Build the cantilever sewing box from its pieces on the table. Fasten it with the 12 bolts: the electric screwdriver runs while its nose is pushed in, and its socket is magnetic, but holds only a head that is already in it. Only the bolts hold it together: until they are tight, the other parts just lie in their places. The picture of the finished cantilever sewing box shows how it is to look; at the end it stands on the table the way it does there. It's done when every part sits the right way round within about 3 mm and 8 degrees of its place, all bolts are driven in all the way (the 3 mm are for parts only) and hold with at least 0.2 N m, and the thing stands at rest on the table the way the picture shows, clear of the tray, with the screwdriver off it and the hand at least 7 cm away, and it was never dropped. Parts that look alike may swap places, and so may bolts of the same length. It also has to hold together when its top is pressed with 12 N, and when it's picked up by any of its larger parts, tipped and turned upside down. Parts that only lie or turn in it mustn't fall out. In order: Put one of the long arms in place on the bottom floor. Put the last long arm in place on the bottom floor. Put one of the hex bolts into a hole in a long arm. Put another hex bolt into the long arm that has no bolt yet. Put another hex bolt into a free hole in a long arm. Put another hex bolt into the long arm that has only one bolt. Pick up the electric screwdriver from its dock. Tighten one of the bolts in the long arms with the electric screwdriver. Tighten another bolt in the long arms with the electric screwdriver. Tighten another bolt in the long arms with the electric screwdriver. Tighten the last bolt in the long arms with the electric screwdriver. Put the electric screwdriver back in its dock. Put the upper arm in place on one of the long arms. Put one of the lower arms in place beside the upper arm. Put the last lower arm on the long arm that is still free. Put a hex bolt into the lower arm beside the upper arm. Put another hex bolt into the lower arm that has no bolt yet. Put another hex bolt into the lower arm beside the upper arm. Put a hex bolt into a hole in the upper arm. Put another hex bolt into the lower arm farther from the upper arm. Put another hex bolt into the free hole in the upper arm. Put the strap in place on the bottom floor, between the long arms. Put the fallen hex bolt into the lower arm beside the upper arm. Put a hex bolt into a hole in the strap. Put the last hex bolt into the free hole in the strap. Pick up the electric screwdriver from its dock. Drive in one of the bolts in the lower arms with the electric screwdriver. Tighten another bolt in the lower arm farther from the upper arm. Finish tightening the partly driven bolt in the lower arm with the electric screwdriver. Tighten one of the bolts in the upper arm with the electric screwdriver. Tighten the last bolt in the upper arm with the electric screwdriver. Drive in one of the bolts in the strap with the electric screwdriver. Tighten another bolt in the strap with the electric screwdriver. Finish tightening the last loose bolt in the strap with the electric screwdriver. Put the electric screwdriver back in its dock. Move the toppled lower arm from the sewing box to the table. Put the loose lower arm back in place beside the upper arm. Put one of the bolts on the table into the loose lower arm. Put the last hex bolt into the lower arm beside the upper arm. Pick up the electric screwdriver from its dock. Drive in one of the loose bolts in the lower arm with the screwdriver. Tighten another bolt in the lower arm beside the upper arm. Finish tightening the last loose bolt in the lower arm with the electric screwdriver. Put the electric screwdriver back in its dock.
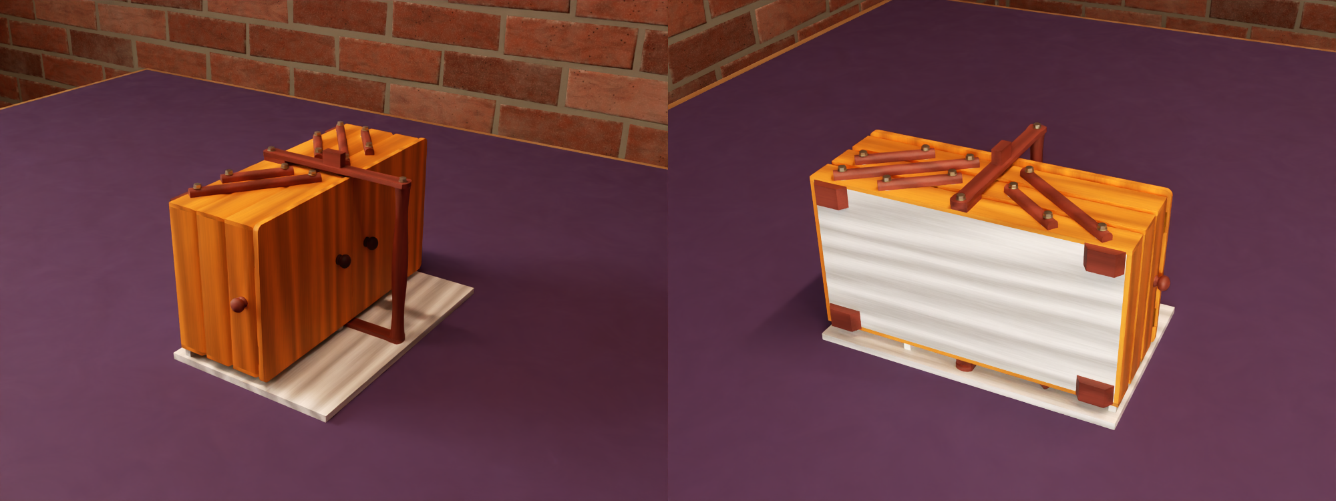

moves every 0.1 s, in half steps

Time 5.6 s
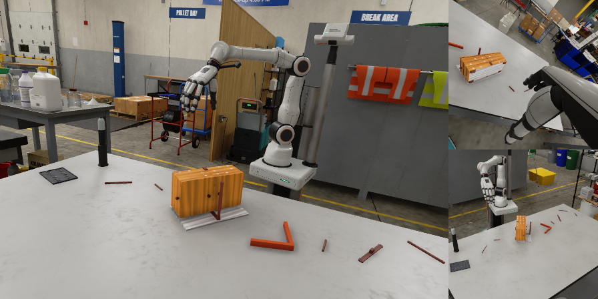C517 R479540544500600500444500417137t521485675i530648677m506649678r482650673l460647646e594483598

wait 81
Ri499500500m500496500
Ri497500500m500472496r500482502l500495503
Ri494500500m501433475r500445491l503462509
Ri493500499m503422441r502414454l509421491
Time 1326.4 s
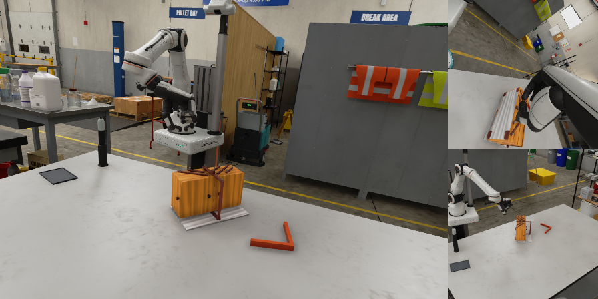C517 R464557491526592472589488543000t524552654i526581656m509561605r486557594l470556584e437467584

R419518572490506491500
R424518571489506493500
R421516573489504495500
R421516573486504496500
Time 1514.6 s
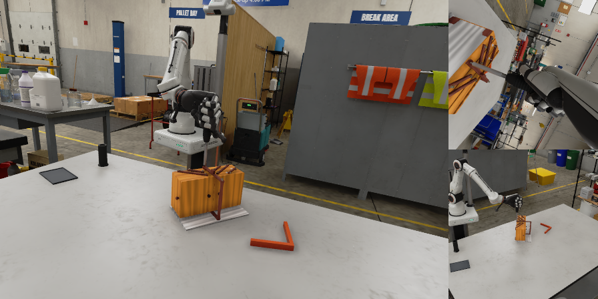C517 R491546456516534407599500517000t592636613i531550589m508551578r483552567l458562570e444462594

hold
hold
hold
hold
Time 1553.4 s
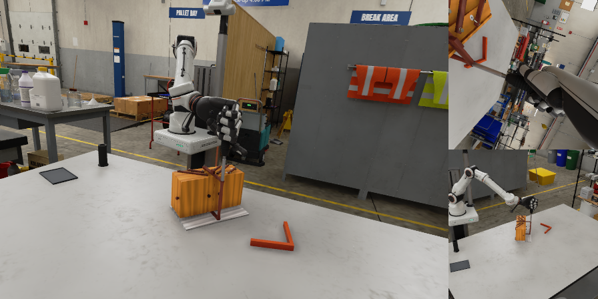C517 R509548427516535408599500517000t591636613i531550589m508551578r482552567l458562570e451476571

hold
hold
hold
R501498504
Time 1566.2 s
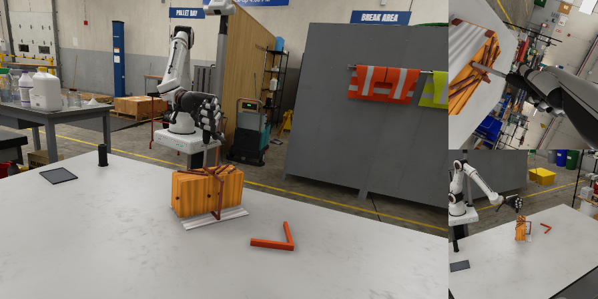C517 R491547456516535408599500517000t591636613i531550589m508551578r482552567l458562570e444463593

hold
hold
R499492504
R499478502
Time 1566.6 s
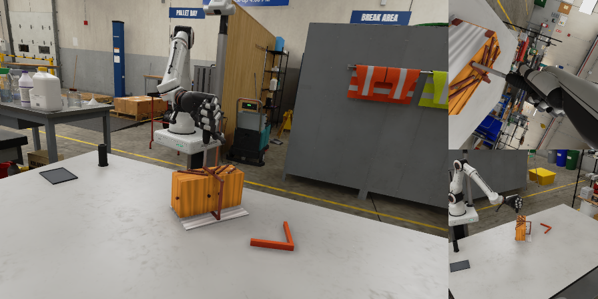C517 R491547456516534407599501517000t591636613i531550589m508551578r483552567l458562570e444463593

R499466502
R499474504
hold
hold
hold
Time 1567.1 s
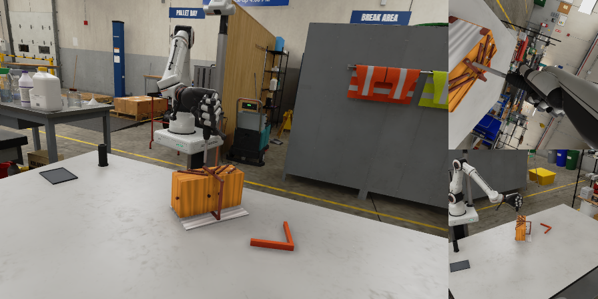C517 R491543456516534407599500517000t591636613i531550589m508551578r483552567l458562570e444462595

hold
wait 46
R493492504
R483484508
R470480513501498498500
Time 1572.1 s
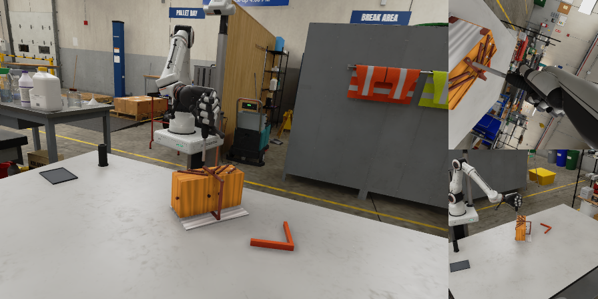C517 R490542457516534407599500517000t591636613i531550589m508551578r483552567l458562570e444462597

R456484520501496496500
R440492526503496495500
R429496533503496495500
R420500539503494497500
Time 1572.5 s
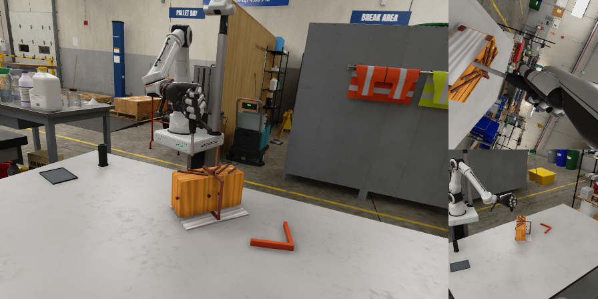C517 R476540463521533408598496521000t591636613i531550589m508551578r483552567l458562570e441461600

R415506542503494497500
R410510545503494497500
R412508545502492499500
R415508548502492501500
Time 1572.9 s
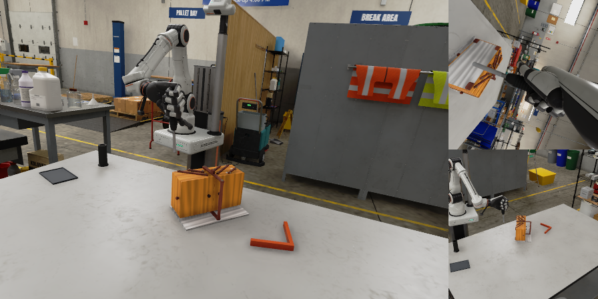C517 R459541472526533409596494526000t591636613i531550589m508551578r483552567l458562570e436460601

R415510550502492501500
R414510552504492499500
R412510554504492501500
R414508552502492501500
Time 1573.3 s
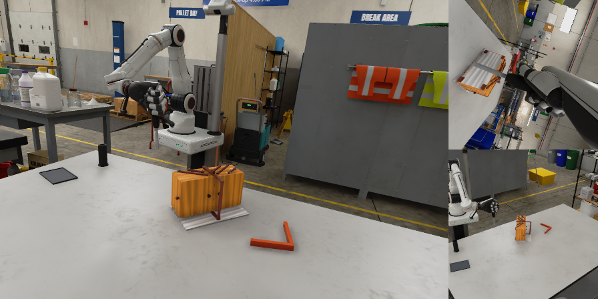C517 R441544483532534412594494532000t591636613i531550589m508551578r483552567l458562570e430461601

R414508552502492501500
R415508550501492502500
R412508552501492502500
R412508552501492502500
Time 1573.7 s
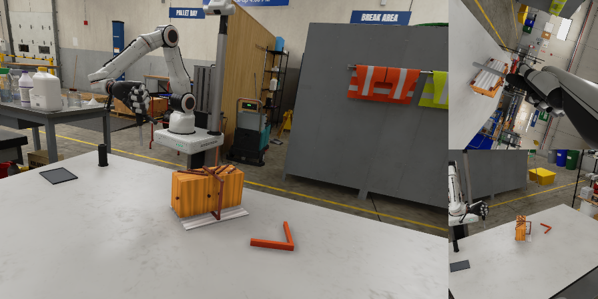C517 R420546496539533414592495539000t591636613i531550589m508551578r483552567l458562570e422463600

R414510552501492502500
R415510550503492503500
R411508547501494502500
R411508547501494502500
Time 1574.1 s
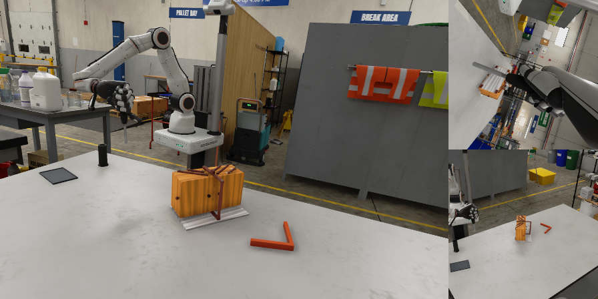C517 R401548507543534416589496545000t591636613i531550589m508551578r483552567l458562570e412467599

R413510550501494504500
R417510551501496504500
R422510552501496504500
R427510551
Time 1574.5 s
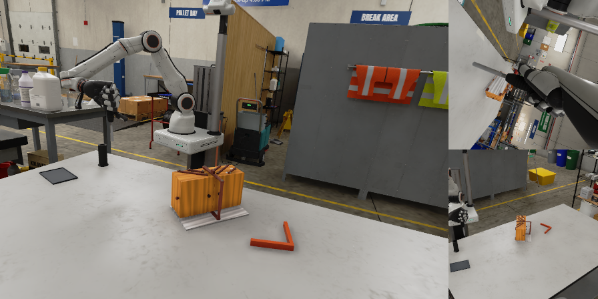C517 R383550518546534418587498549000t591636613i531550589m508551578r483552567l458562570e402471599

R436510548501498504500
R443510543
R451512539
R461514529501500502500
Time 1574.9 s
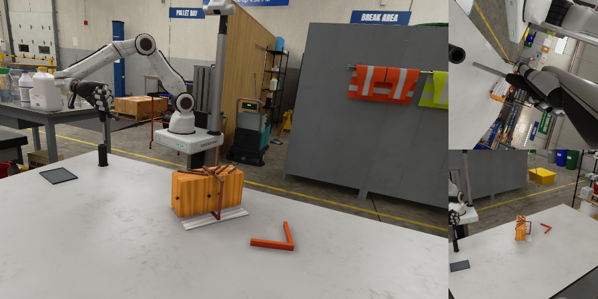C517 R371553527547535419587499549000t591636613i531550589m508551578r483552567l458562570e394476600

R476516521
R486512513501500502500
R496504507
hold
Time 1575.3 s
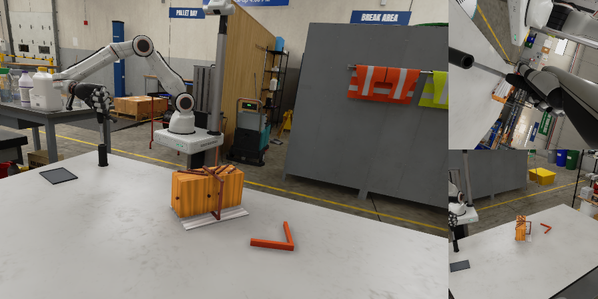C517 R368556529547535419587500550000t591636613i531550589m508551578r483552567l458562570e391478601

hold
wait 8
R502498501499500502500
hold
hold
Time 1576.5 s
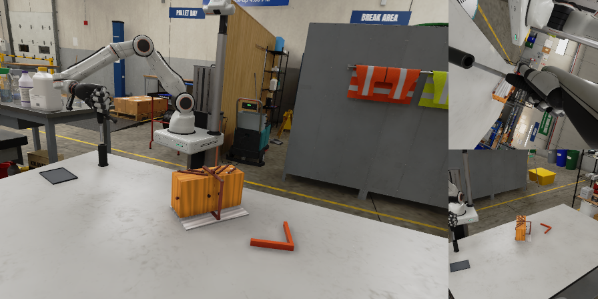C517 R368556529546535418587501550000t591636613i531550589m508551578r483552567l458562570e392477601

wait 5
R501502502
R506516500
R511532499
R506544500501500502500
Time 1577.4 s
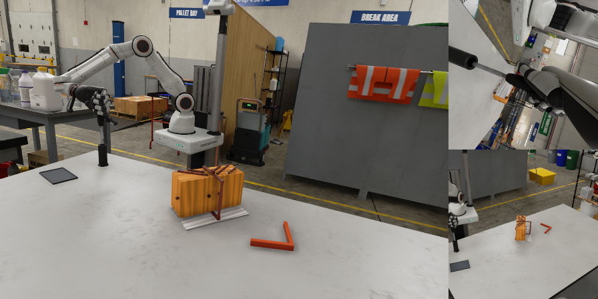C517 R369560529546534418587501550000t591636613i531550589m508551578r483552567l458562570e391478600

R501552502
R499556504
R501554502
R501550502
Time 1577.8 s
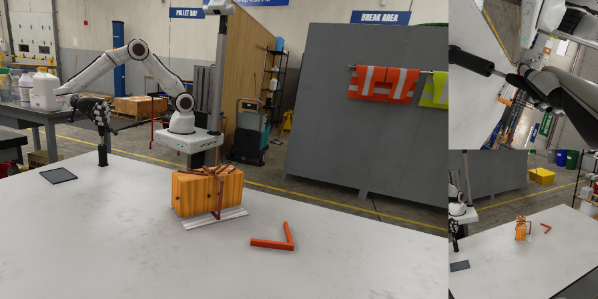C517 R369572529547534418587501550000t591636613i531550589m508551578r483552567l458562570e386483598

R503544503
R503534505
R501524502
R499514502
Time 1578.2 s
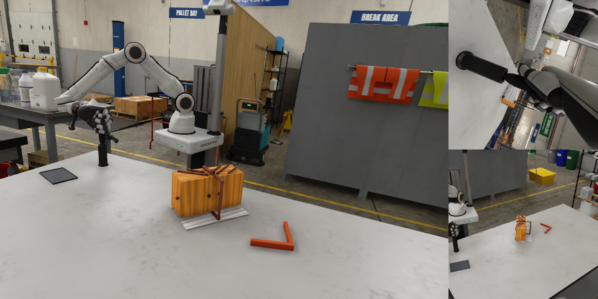C517 R369581529546534418587502550000t591636613i531550589m508551578r483552567l458562570e383487596

R502510501
R501510502
R501510502
hold
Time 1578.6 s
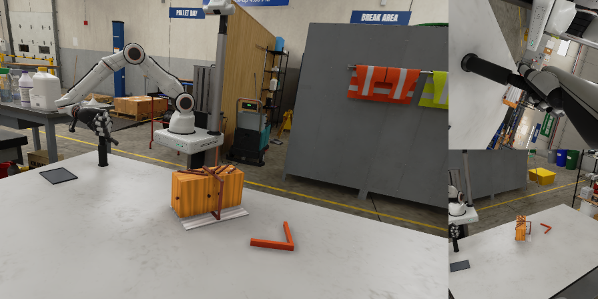C517 R369584529546535418587502550000t591636613i531550589m508551578r483552567l458562570e382488596

hold
hold
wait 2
R502498501500500500500i500501497m499502498l500500499
Ri500505515m499502520r501499519l501497512
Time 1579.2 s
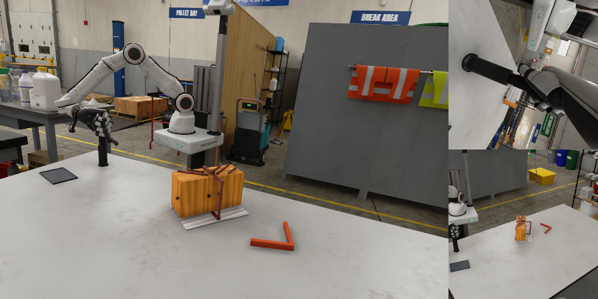C517 R369584529546534418587502550000t591636613i531550589m508550578r483552567l458562570e382488596

Ri500527545m499520554r501511553l501508541
R501498502i501554555m499561575r499546576l498527553
Ri502562541m500560553r498565562l496537543
Ri502535514m500545521r498545529l496528519
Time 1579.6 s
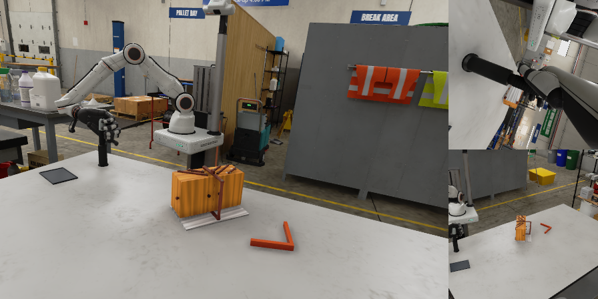C517 R369584529546535418587502550000t591636613i532598645m507599653r483590644l458583624e382488596

Ri501515504m500518505r499515506l498513505
Ri500504501m500509504r500504500l499505502
R501498504
R502498517
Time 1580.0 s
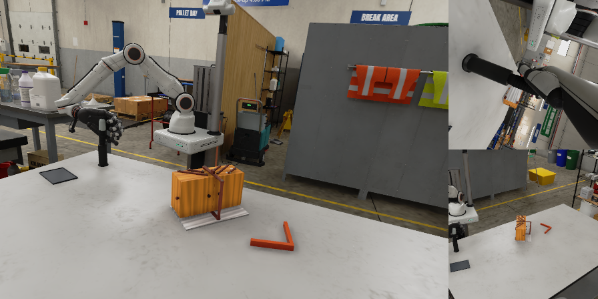C517 R369584529546535418587502550000t591636613i533614649m507618658r482610650l455597630e382488596

R502498532m500501500
R503498544
R504498555
R505500561
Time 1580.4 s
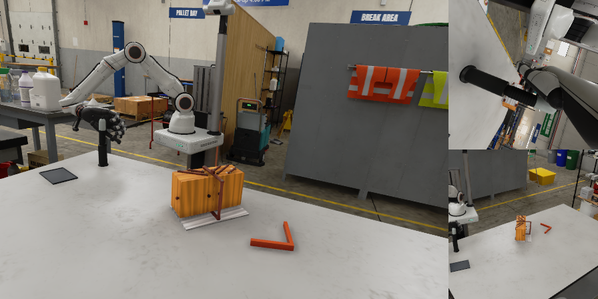C517 R369584538546535418587502549000t591636613i532614649m507619658r482611650l455597630e382486600

R502500563
R501498560
R501498560
R503498561
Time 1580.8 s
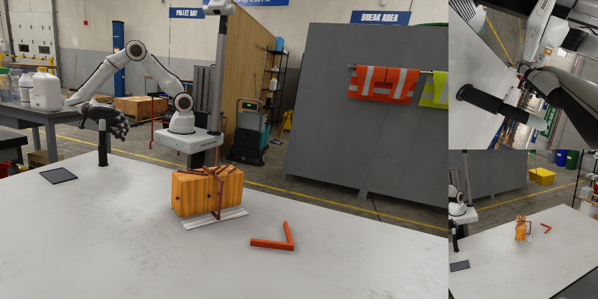C517 R369584552546534418587502549000t591636613i532614649m507619658r482611650l455597630e382484607

R502500563
R501500560
R498498557
R490498553
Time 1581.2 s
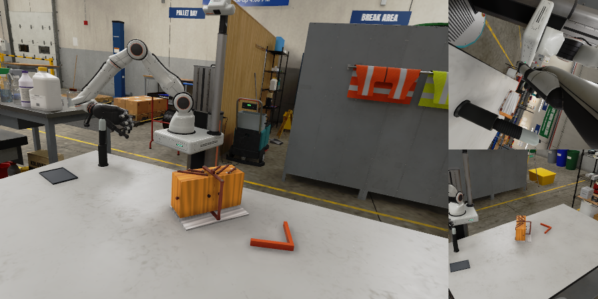C517 R369584563546534418587502549000t591636613i532614649m507619658r482611650l455597630e382482613

R482498547
R482500539
R486500529
R494500517
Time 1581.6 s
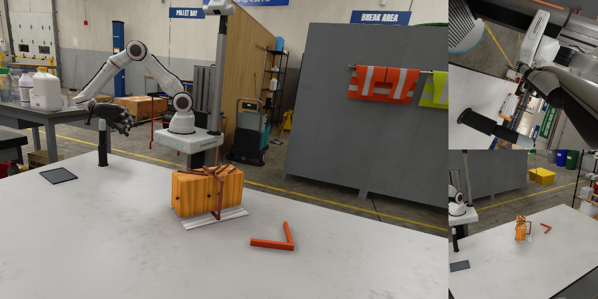C517 R365584574546535418587502550000t591636613i532614649m507619658r482611650l455597630e380483617

hold
hold
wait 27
Rt501499500i500500501
Rt513481512i499505512m500491497r500498499
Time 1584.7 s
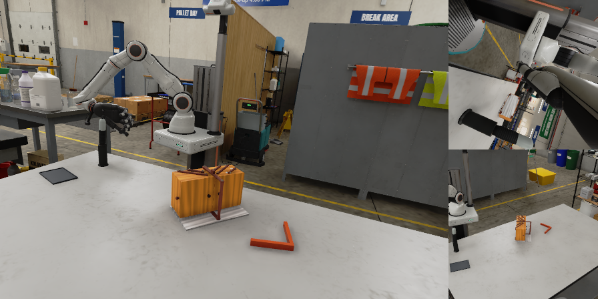C517 R365584575546535418587502550000t592635614i532615650m507619658r482611650l455597630e380484617

Rt514439540i495516525m500473489r500483494l502492497
Rt484397558i491530524m500455471r502459475l506475488
Rt426375549i491525513m501456457r504453456l511463470
Rt426409525i494513503m501472463r504467454l511467465
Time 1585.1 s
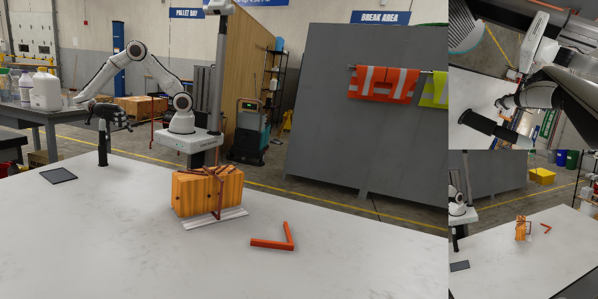C517 R365584575546535418587502550071t560516679i523647676m507569620r485565615l460564609e380484617

Rt450453503i497503500l510484472
Rt485481496i499501500m501497492l506497486
Rt489492498m501498496r500499496l503500492
Rl502500496
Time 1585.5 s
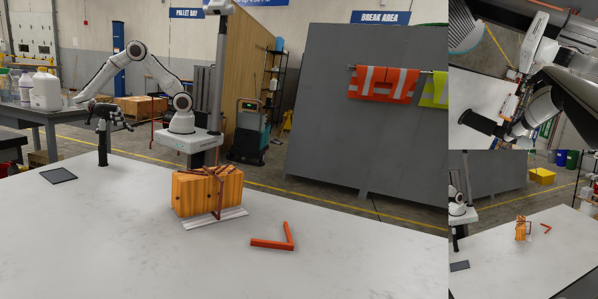C517 R365584575546535418587502550100t525484675i522649676m509562606r485558595l470556586e380484617

hold
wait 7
R499496502t500507502i500497501
R495488513t500512502i500492502
R488478524t500515501i500489501
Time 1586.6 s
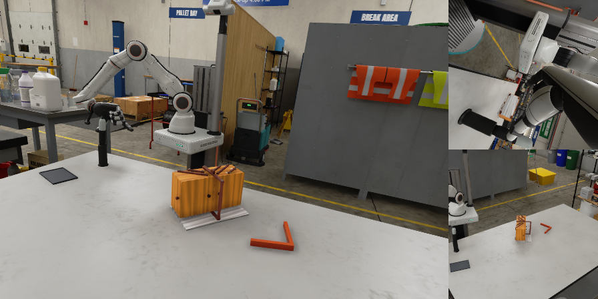C517 R365583575546535418587501550096t522487676i522647677m509562606r485557594l470555585e380483618

R483470533i500489500
R480466536500502500500i500489500
R477466517498508499500i500487500
R471470492494516500500t499501498i499486500
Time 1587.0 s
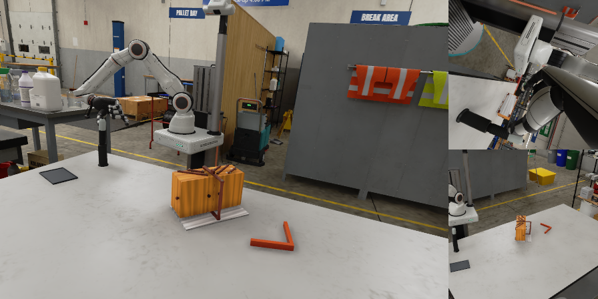C517 R359576582544535417588502547073t522501677i522629678m509562606r485557594l470555585e382482621

R466480464491526502500t499507500i499488500
R463490443491532504500t500512500i500487496
R462496430491534504500t500512500i500487490
R459496427490534506500t500510500i501488484
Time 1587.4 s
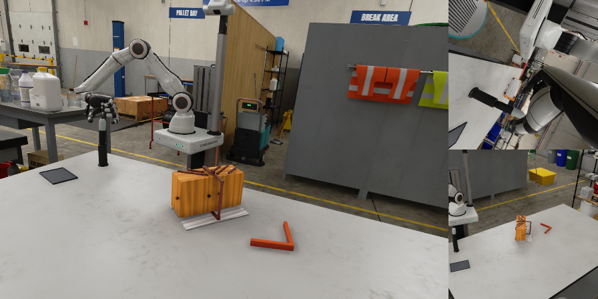C517 R350573570524530408596506527053t521512677i521610673m509562606r485557594l470555585e383481622

R455496424492536508500t500509498i502489483
R456494423494536509500t500510492i502490489
R455494420495536511500t501511485i502490495
R455494420496534514500t501510481i501491499
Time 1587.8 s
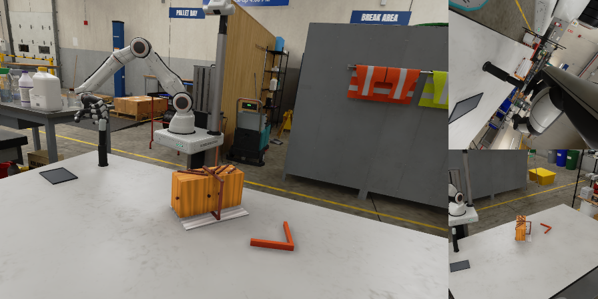C517 R340572555501526404599512504036t522523672i524598657m509562606r485557594l470555585e385479619

R457496419498534514500t502511486i502488500
R458496415500532515500t502511492i501495500
R462494414502530517500t501509498i500495500
R467492411504530517500t500506499i500497500
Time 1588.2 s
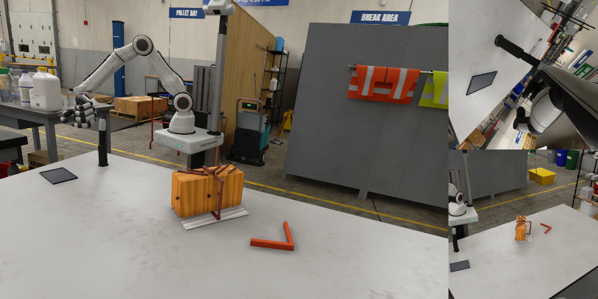C517 R327572534473524407595523478015t524539655i525587657m509562605r485557594l470555585e390475614

R478492408506528518500t500505500
R490488404506526518500t500509500
R502486405506524518500t500500499i500497499m500500499r500500499l500500499
R514484405508522518500t501501498i501495498m500500496r500500496l501500496
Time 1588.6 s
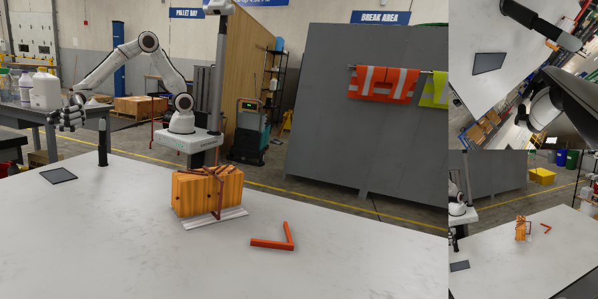C517 R322570513453522415585536462006t524546655i525584657m509561605r485557594l470555585e398471607

R526482406508518518500t501500498m500499495
R536478408506516516500m500500495r500500496l501501496
R543476412507514514500t500502500m500500495r500500496l501501496
R553476416505510512500t500502500m500500495r500501496
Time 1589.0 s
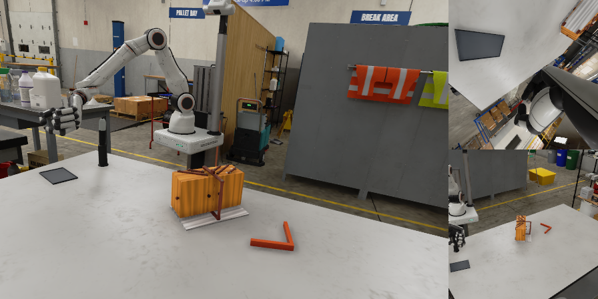C517 R328566493440520423575548454004t525546653i526580655m509561599r486557589l470556580e409467601

R561476423504508509500m500500496r500501496l501501497
R568476427504508507500t500502500m500500496r500501496l500501497
R575478433505506505500t499503502i499504502m499501509r500500507l500499506
R576480437503506505500r500499508
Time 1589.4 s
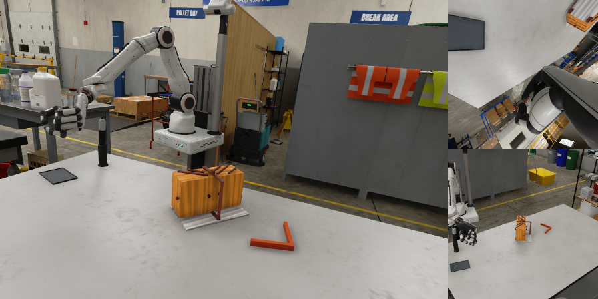C517 R341561477433519428568554451001t525548653i526580655m509561596r486557586l470557578e418465598

R576480445503504503500
R571482456504502501500m500500503r500500503l500500502
R563484465502502501500m500500502
R553488470501502498500
